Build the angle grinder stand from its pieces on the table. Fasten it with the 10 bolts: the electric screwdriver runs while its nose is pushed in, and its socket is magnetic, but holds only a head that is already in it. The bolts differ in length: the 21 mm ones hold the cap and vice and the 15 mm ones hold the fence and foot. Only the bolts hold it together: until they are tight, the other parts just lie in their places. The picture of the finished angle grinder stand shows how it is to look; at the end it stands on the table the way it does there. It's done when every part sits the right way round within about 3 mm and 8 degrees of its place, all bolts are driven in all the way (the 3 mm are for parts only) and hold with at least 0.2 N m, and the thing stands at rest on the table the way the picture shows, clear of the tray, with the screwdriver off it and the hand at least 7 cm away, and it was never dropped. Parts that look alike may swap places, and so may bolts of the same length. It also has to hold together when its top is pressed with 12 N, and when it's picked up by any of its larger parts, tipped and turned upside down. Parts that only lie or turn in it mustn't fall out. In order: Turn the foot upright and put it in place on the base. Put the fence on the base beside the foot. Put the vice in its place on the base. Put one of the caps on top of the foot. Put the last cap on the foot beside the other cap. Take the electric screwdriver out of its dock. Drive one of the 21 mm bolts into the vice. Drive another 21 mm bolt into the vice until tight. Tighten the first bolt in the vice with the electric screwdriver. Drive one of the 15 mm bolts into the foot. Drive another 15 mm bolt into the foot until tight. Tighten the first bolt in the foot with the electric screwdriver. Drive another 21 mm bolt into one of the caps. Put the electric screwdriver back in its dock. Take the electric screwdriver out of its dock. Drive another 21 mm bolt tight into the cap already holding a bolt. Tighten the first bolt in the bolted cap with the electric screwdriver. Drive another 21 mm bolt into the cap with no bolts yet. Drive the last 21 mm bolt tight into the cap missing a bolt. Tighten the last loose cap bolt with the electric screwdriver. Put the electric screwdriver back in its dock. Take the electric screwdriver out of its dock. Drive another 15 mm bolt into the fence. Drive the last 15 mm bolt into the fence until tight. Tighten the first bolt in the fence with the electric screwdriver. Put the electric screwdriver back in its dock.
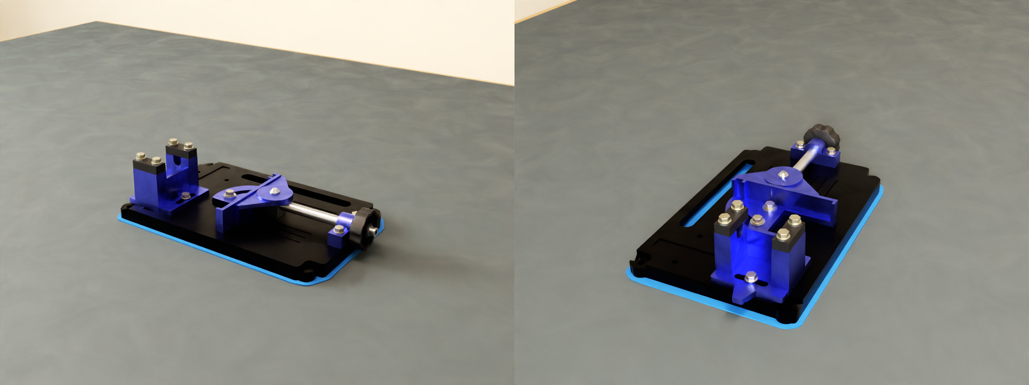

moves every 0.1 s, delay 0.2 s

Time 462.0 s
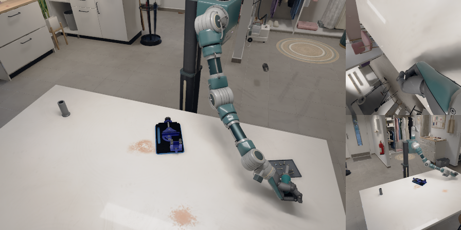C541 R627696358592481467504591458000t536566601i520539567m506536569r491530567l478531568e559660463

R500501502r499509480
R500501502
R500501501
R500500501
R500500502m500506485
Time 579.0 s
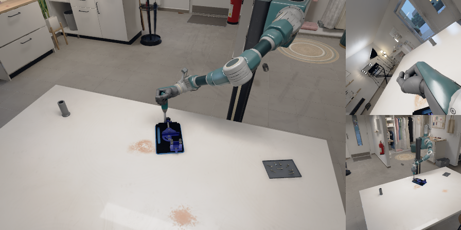C541 R486667461478510403402498522000t535565602i520539566m505536569r491530567l480528566e571620457

R502489501501500500500
R502486501
R504485501
R506489500
R509492501
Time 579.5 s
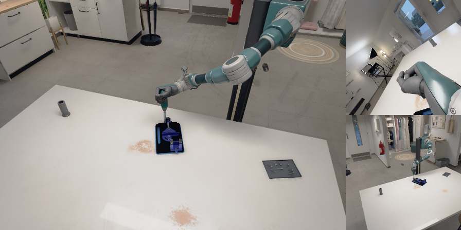C541 R486664461478511403402498522000t535566601i520539566m505536569r491530567l480528566e571617456

R513495501m500505485
R517498501t499501500i499505490
R517501501l498513481
R513503501
R507502500
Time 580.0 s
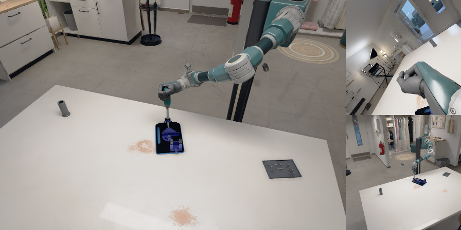C541 R492661461478511403403498522000t535565601i520539566m505536569r491530567l480528566e572615453

R504502501
R502502501
hold
hold
R502499500
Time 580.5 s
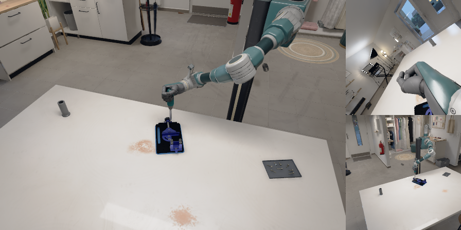C541 R494663462478511403402498522000t535565602i520539567m505536569r491530567l479528567e572615453

hold
Rl498512480
Rr498511484
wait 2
R501499501500500500500
R501500501
R501501501t498502499
R501502501
hold
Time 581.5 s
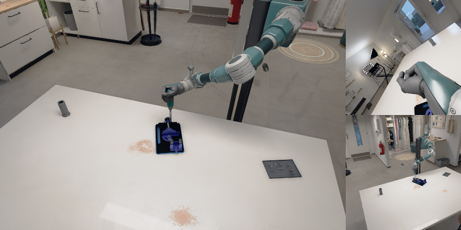C541 R494664462478510403402498522000t535565602i520539567m505536569r491530567l479528566e572615453

R502501501
R502501501t499502499
R502502501
R502502500r499511484
R502501500
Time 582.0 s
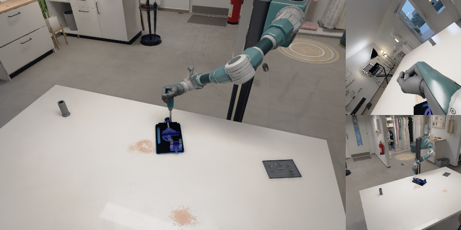C541 R494665462478510403402498522000t535565602i520539567m505536569r491530567l479528566e572617454

R501498500
R501498501
hold
hold
Ri500505491
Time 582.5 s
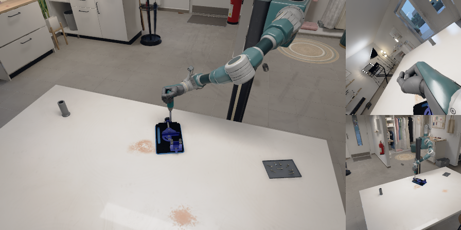C541 R494665462478510403402498522000t535565602i520539567m505536569r491530567l479528566e572617454

hold
hold
hold
R502500500
R502502500
R502504500500500500500l499512480
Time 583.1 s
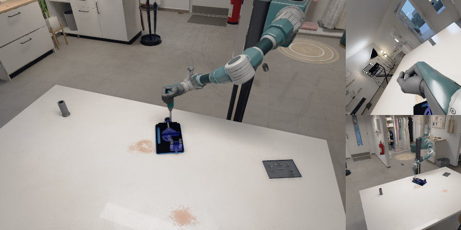C541 R494665462478510403402498522000t535565602i520539567m505536569r491530567l479528566e572617454

R501505500
R501503500499500500500
R501502500499500500500
Rt500502498
R501503500498500500500
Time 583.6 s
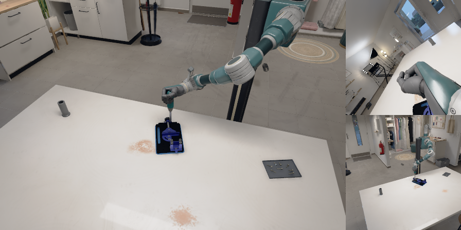C541 R494666462478510403402497522000t535565602i520539567m505536569r491530567l480528567e572617455

R502503500
hold
hold
hold
R502503500t499502500
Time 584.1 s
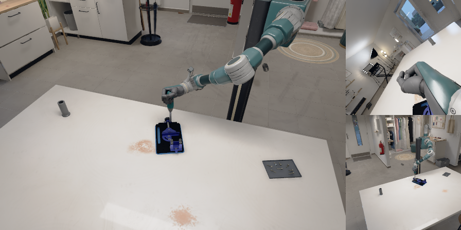C541 R494667462478510403402498522000t535566601i520539567m505536569r491530567l480528567e572618455

hold
hold
Ri499505490
R502503500
Rl498512480
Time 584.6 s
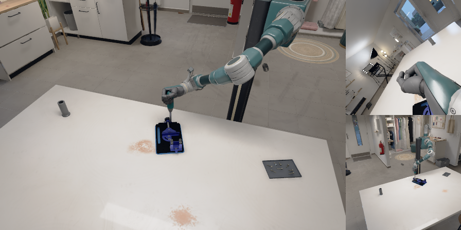C541 R494667462478510403402498522000t535565602i520539567m505536569r491530567l480528567e572618455

R502503500r498511484
Rt498502498
R502503500
hold
hold
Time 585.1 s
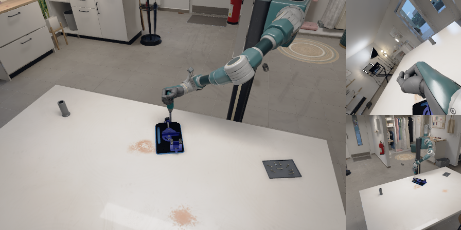C541 R494667462478510403402498521000t535566602i520539567m505536569r491530567l480528566e572618455

Rt499501499
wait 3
Re494498505
Rt499501500e494498505
Re495499505
Re496500505
Re496500504
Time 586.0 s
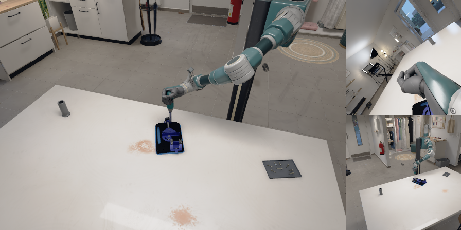C541 R494667462478510403402498522000t535565602i520539567m505536569r491530567l480528566e571617455

Rm500506485e496500504
hold
Rt499502499
R502503500
hold
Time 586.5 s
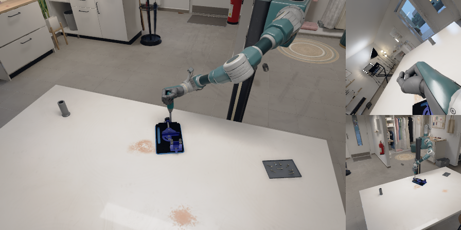C541 R494668462478510403402498522000t535565602i520539567m506536569r491530567l480528566e571616456

hold
hold
hold
hold
hold
hold
hold
hold
Rr499511484
hold
hold
Rm499506485
hold
hold
hold
hold
hold
hold
hold
hold
hold
hold
hold
hold
Rm500506485
hold
hold
hold
hold
Rr498511485
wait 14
Rt500502498
Rr499511484
hold
Rt499502499
hold
hold
hold
Rt499501500r498511484
hold
hold
hold
hold
hold
hold
hold
R502500501
R502494501500500500500
R502487500
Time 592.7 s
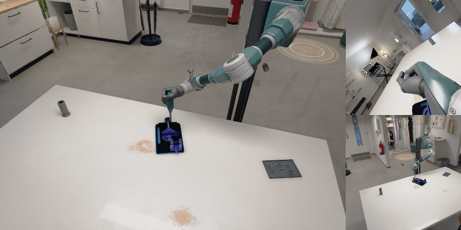C541 R494667462478510403402498522000t535565602i520539567m505536569r491530567l480528566e571616456

R501480500
R502473501
R502472501t498502499
R502476500501500500500
R501482500
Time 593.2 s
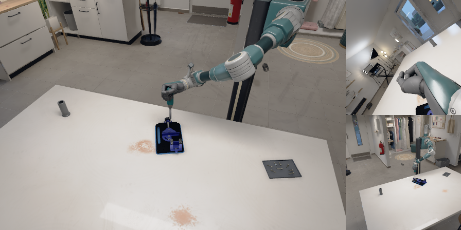C541 R494658462478510403402498522000t535565602i520539567m505536569r491530567l479528566e572611452

R502489500
Rr499511484
hold
Rl498512479
hold
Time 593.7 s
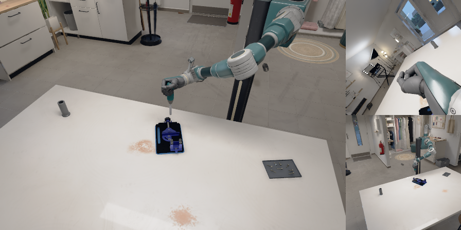C541 R494653462478510403402498522000t535565602i520539567m505536569r491530567l479528566e573609451

Ri500505490
hold
B503500495
B507501485
B514502472
B520502460
B526502449
R502498500 B530502439
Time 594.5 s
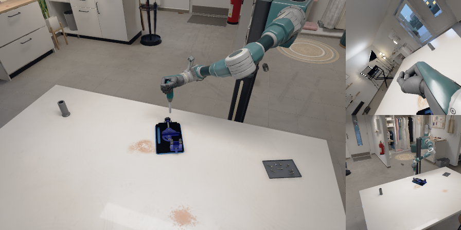C541 R492653470472510405404498528000t535565602i520539567m505536569r491530567l479528566e570609453

B534503431
B537503425
Rt499501499 B540503420
B541502417
B542502416
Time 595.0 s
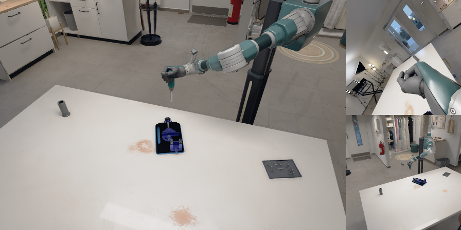C541 R491653499449510414414498551000t535565602i520539567m505536569r491530567l479528566e563609464

B541502417
B540502419
B537502423
B534502430
Rt500502499 B530502439
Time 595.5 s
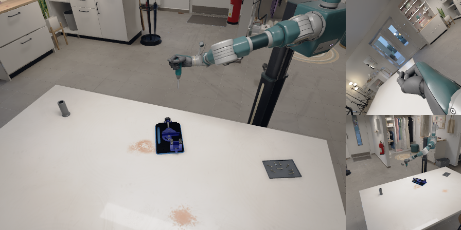C541 R499653533427510432432498573000t535565602i520539567m505536569r491530567l479528566e558609479

Rl498513480 B526502448
B521502459
B515502470
B508501483
hold
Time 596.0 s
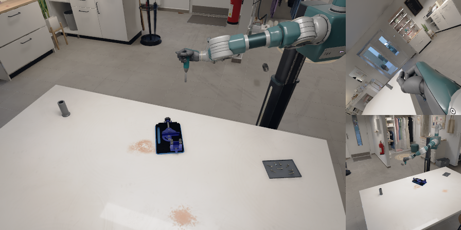C541 R509653551416510446446498584000t535565602i520539567m505536569r491530567l479528566e557609488

Rl499513480
hold
hold
hold
hold
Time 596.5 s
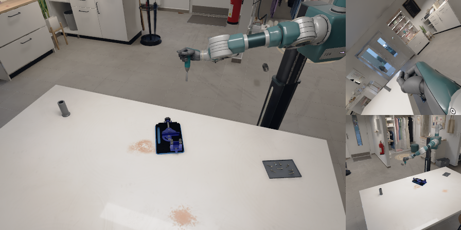C541 R509653553416510447446498584000t535565602i520539567m505536569r491530567l480528566e557609489

Rt499501499r498511484
Rm499506486
Rl498513480
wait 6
Rm500506486
Rr499511484l498513481
Rt498502500
hold
hold
hold
hold
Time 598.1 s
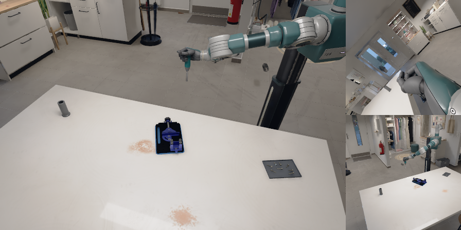C541 R509653553416510447447498584000t535565602i520539567m506536569r491530567l479528566e557609489

hold
hold
Rt499502498
Rl498512480
hold
hold
hold
hold
hold
Rm500506485
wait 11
R501495499
R502490499
R502483501500500500500
R502479504498501500500
R504479510494504501500
R509484518488507502500t500501500
R514489522484509503500
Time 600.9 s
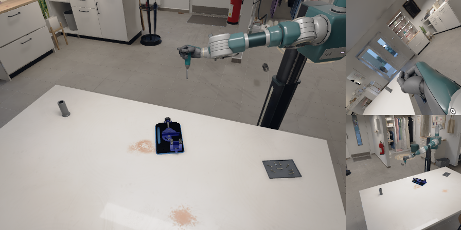C541 R509647554415508448447499585000t535565602i520539567m506536569r491530567l479528566e557606488

R517492521483510503500
R519494517483511504500
R522496514484511503500
R524500511484510503500t499502499
R526502509484510503500
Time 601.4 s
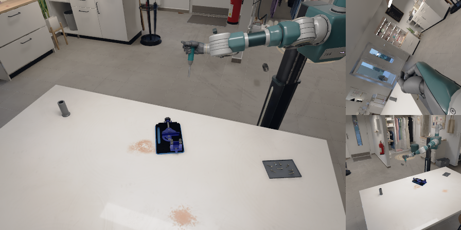C541 R516642565408490463462521590000t535565602i520539567m506536569r491530567l479528566e557606489

R528505507483511504500t499502498
R530506504484512504500
R532508502484512503500
R534510500484512503500r498511484
R536512498484512503500
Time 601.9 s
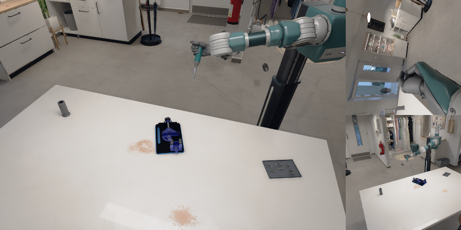C541 R529644569404476487477544587000t535566601i520539567m506536569r491530567l479528566e557606487

R536513495485512504500
R537515492485512504500
R539516490485513504500
R540519487485513503500
R540519485485513503500t499501500
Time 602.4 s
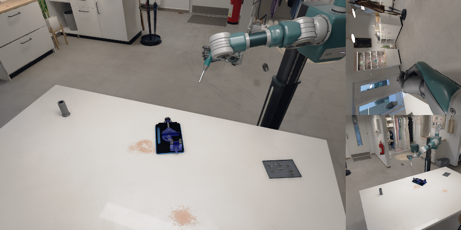C541 R548651569406470515491565575000t535566601i520539567m506536569r491530567l479528566e557606485

R541520482485513503500
R542520480485514503500
R543521476486515503500
R543521473486515503500
R542520471486514503500r499511484
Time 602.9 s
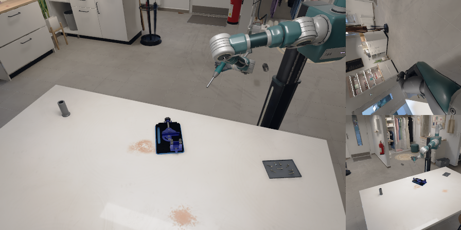C541 R568661561414472544503582557000t535565602i520539567m506536569r491530567l479528566e557607482

R541518469487514503500
R539518467488515503500
R538518465488515503500
R536518463488514502500
R536517462488514502500
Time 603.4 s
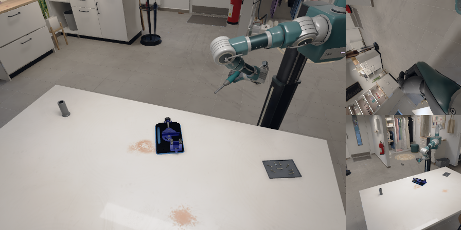C541 R589672547431481569510593536000t535565602i520539566m506536569r491530567l480528566e558610480

R535516462489515502500
R535514461490515502500
R534513460490515502500
R533512459490514502500l499512479
R532511459490514502500
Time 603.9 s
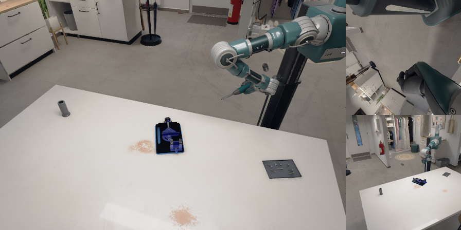C541 R608680528451493587514598516000t535565602i520539566m506536569r491530567l480528566e559614477

R531511458491515501500t498501499
R529510457491515501500
R528509455491515501500
R527507455491515501500
R526506454492515501500t499502499
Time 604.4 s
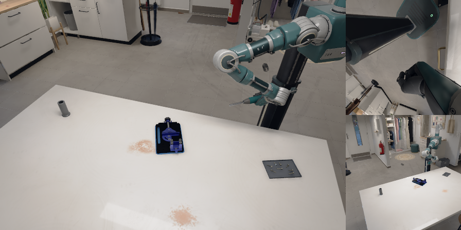C541 R624687507475506597513599497000t534565602i520539566m506536569r491530567l480528566e562620474

R525505453492515500500m499506486
R524504452492515500500l498512480
R523503452492516500500
R522501451493516500500
R521499450493516500500
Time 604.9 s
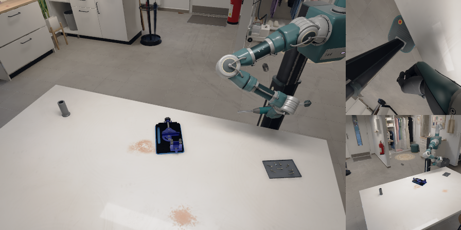C541 R637690482501518598511598482000t534565602i520539566m505536569r491530567l480528566e565625471

R521498448493516500500
R519498449493516499500
R516499450493516499500
R512499451493516498500t500502499m500506486
R510497452494517498500
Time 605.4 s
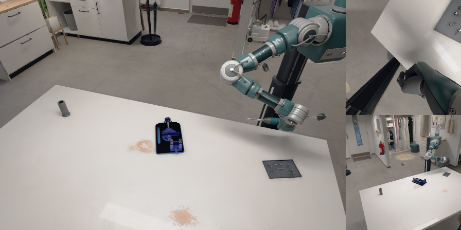C541 R648690456528528592506595469000t534565602i520539566m505536569r491530567l480528566e569631466

R508495451494518498500
R507494450495518498500
R506494450495518497500
R505492449495518496500
R503492450495518496500
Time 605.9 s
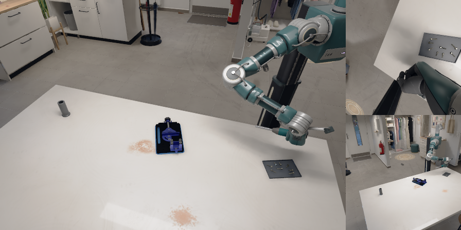C541 R654689430555533576500592460000t535566602i520539566m505536569r491530567l480528566e571634463

R501491450495519496500t499501499
R499491451495519495500r498511484
R497491453496519494500
R494491455496519494500
R491492458497519494500
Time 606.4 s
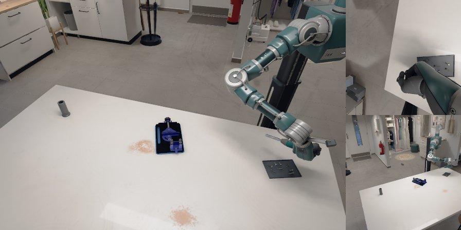C541 R655685403579532552495588453000t535565602i520539566m505536569r491530567l480528566e575637460

R489493462497519493500
R487493464497519492500
R485494466497518492500l499513481
R484495468498518492500
R483496471499518491500
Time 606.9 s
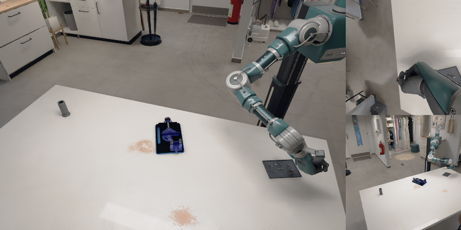C541 R650681381595521522492587451000t535565601i520539566m505536569r491530567l480528566e577640461

R483497474499517490500
R482498477498517490500
R480500479498517490500l498513481
R478502482499517489500m500506485
R478504485499516488500
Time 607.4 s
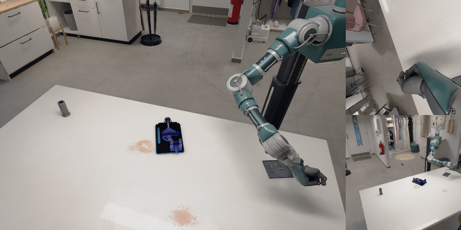C541 R642680366600505495493586450000t535565601i520539566m505536569r491530567l480528566e579644463

R478506489499516488500
R478507493499515487500
R477509497499515487500r499511484
R476512500500515486500
R477515502500513488500
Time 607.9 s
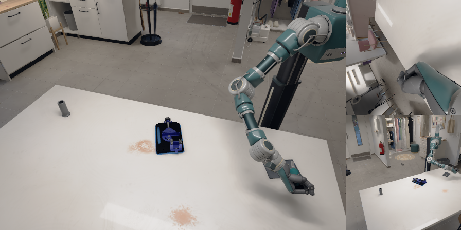C541 R629682357592481466499586449000t535565601i520539566m506536569r491530567l480528566e586654470

R481518504500510490500
R489518504500506493500
R496517503
R500510501
hold
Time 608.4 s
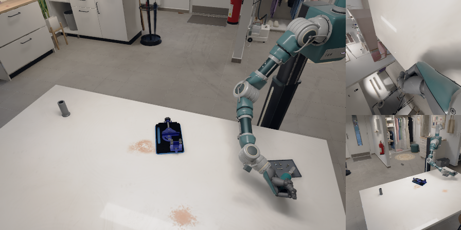C541 R619690358580465451505585448000t535565601i520539566m506536569r491530567l480528566e594661473

hold
R501498501501501501500i499505490
hold
hold
Rt499501500
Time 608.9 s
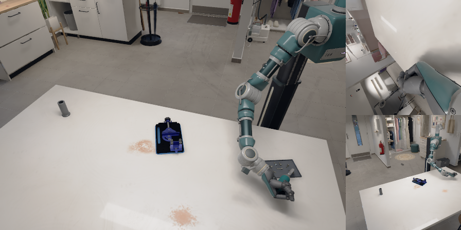C541 R619692357580465451504585448000t535565601i520539566m506536569r491530567l480528566e595662473

hold
Rl498512481
hold
Rt499502499
hold
hold
hold
hold
hold
R501499501
Ri500505490
hold
hold
Rl498513481
hold
Rt499502498
hold
hold
hold
hold
Rm499506486
Rl499513481
Rt499501500
hold
hold
hold
Rl498513481
hold
hold
Rm500506486
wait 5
R500499502
R499500503
R497501504
R497501505
